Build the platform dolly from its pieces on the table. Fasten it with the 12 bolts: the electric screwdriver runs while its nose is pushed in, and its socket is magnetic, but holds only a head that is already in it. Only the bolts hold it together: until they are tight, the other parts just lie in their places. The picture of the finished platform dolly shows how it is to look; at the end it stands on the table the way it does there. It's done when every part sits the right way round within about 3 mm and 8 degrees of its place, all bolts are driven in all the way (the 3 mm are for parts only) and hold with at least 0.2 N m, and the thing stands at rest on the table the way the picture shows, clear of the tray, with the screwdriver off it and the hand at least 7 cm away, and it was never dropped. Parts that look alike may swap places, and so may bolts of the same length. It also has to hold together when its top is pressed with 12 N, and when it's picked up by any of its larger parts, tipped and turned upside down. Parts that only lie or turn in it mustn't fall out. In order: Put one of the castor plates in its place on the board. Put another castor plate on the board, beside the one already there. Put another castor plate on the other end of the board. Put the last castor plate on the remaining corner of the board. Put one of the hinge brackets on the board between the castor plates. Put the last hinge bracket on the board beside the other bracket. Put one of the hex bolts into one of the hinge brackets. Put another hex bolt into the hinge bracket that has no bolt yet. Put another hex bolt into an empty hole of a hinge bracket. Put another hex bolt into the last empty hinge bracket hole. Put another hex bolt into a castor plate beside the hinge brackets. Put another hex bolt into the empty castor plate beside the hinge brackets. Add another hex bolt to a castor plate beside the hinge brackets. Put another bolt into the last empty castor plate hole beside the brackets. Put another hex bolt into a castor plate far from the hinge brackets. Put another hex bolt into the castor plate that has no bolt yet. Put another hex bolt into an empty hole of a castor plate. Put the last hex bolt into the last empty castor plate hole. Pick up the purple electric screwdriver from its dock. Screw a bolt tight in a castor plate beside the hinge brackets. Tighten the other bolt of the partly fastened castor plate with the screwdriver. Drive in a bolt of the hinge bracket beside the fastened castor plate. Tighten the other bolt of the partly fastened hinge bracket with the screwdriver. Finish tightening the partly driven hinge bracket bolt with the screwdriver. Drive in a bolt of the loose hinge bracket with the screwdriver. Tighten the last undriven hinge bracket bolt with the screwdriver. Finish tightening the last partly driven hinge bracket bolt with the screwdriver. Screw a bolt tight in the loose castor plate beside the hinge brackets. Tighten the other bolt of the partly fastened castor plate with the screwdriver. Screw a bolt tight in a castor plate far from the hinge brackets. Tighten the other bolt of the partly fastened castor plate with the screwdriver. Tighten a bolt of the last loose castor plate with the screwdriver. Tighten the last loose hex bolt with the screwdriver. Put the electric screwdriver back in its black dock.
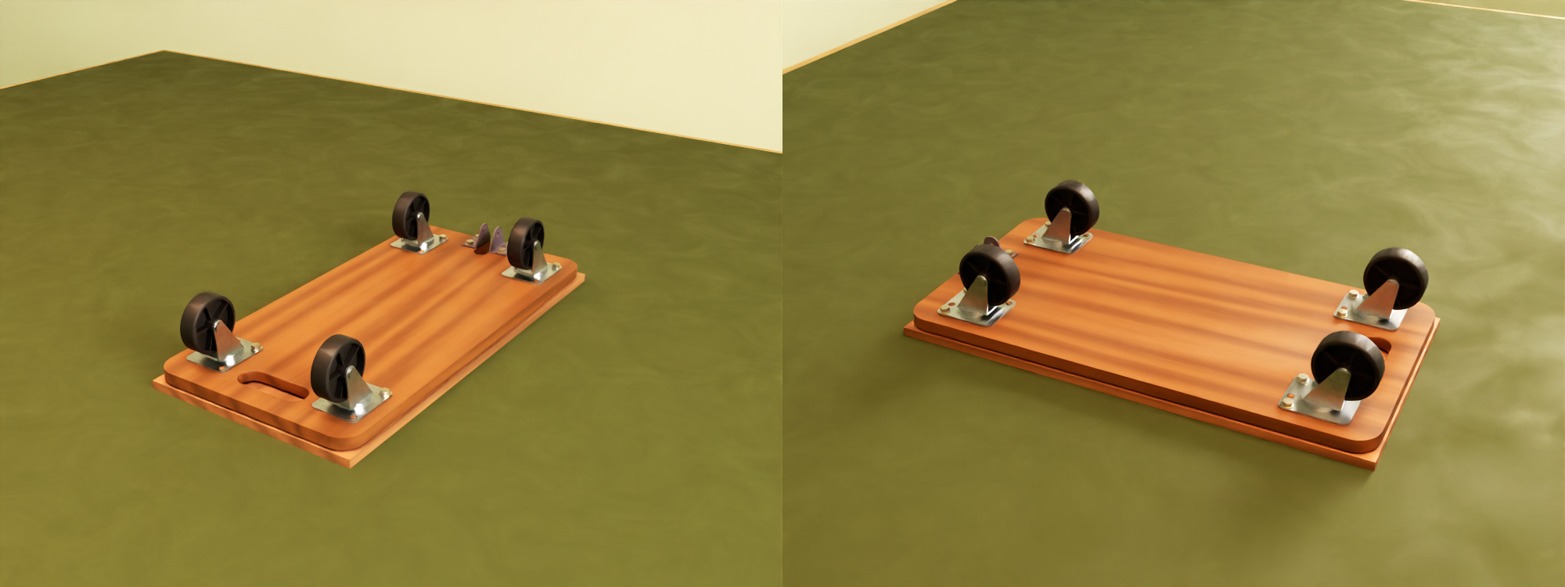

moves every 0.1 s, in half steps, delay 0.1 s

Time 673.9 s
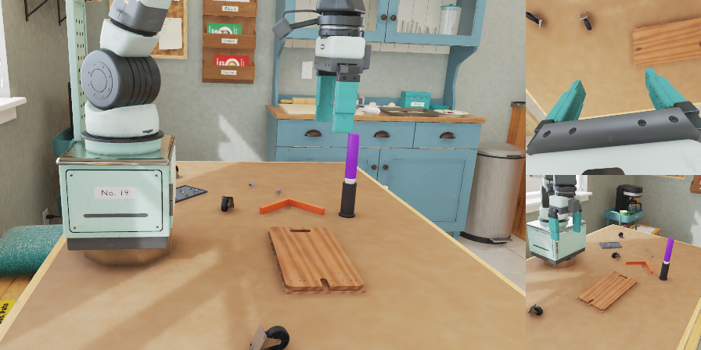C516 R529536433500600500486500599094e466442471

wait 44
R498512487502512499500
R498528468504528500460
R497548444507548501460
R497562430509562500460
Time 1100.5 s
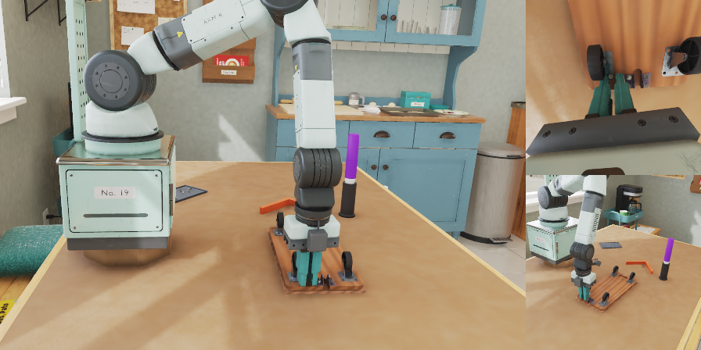C516 R526616458499600507598499521011e512483484

hold
hold
hold
hold
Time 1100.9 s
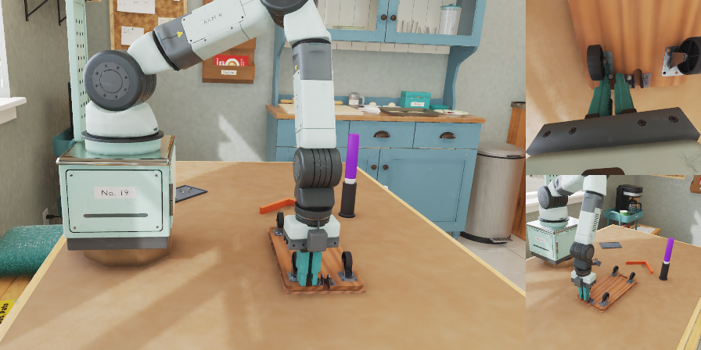C516 R526616458499600507598499521011e512483484

hold
hold
hold
hold
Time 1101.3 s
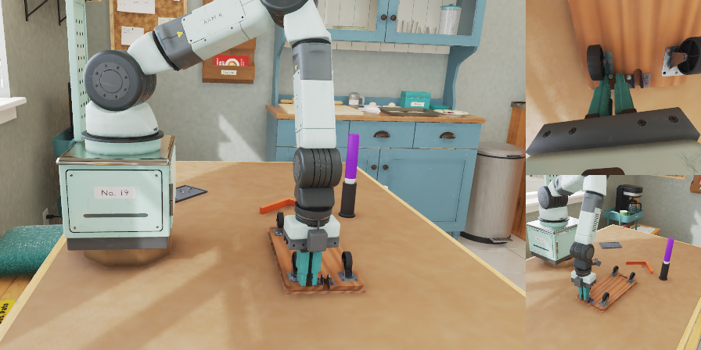C516 R526616458499600507598499521011e512483484

hold
hold
hold
hold
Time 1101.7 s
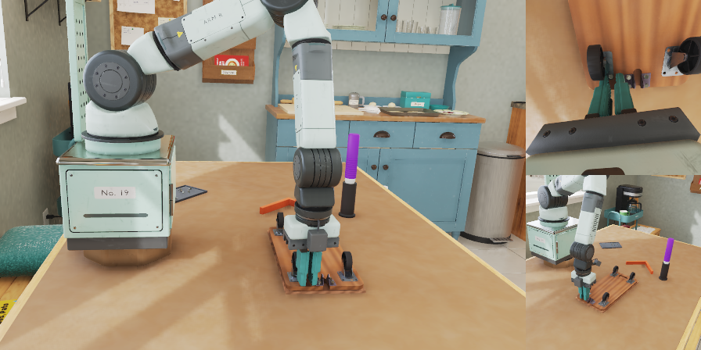C516 R526616458499600507598499521011e512483484

hold
hold
hold
hold
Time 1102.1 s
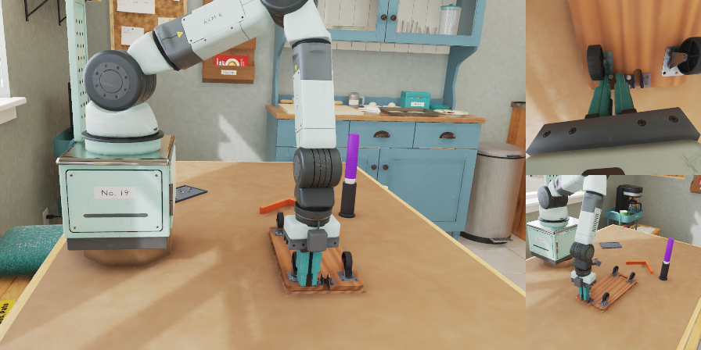C516 R526616458499600507598499521011e512483484

hold
hold
hold
hold
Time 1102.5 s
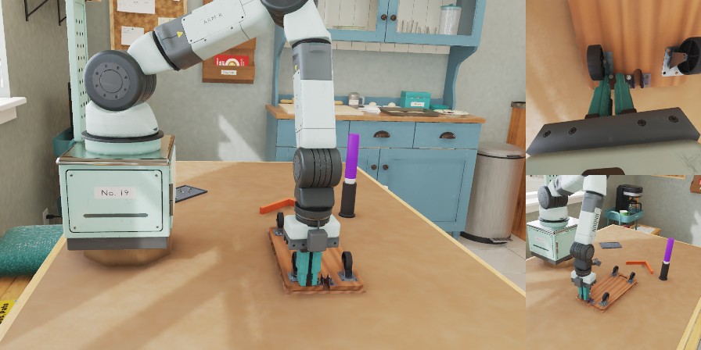C516 R526616458499600507598499521011e512483484

hold
hold
hold
hold
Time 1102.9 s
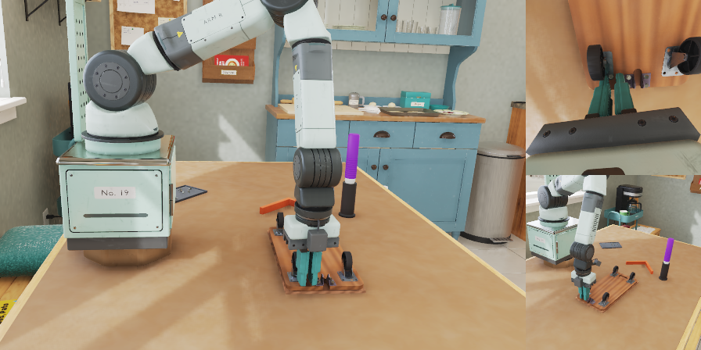C516 R526616458499600507598499521011e512483484

hold
hold
hold
hold
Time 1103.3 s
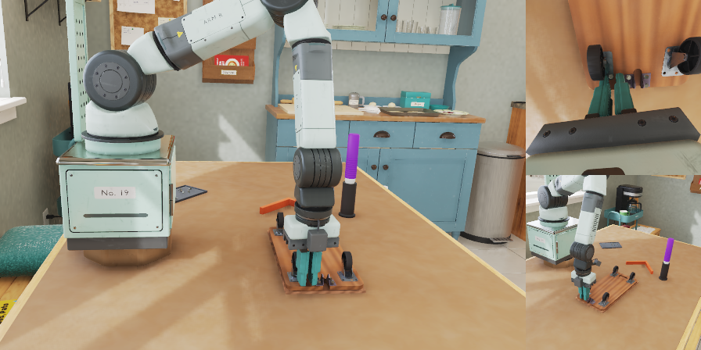C516 R526616458499600507598499521011e512483484

hold
hold
hold
hold
